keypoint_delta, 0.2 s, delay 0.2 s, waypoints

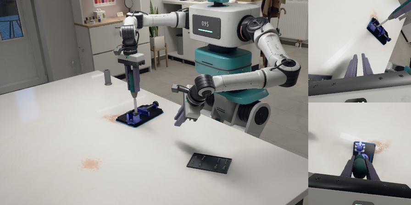R -127 530 1460, 0 100 1, -73 0 68, 35. L 59 597 1229, -34 76 55, 5 -56 82, 17. Base. Camera 703, -2 38 92, 100 6 0

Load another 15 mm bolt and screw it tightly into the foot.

R501500499492500508507500494 L506501464521553433555532447 B500500500
